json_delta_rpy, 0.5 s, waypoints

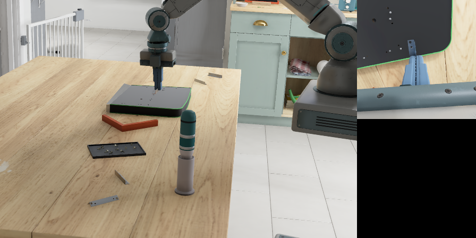R 638 111 102, -3 -6 -100, -99 -12 3, 0. Base. Camera -70 1912 581, 32 -90 -29, -94 -34 4

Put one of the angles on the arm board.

{"arm": {"position": {"x": 30.3, "y": -37.7, "z": -28.2}, "rotation": {"roll": 3.1, "pitch": -1.5, "yaw": 6.8}}}
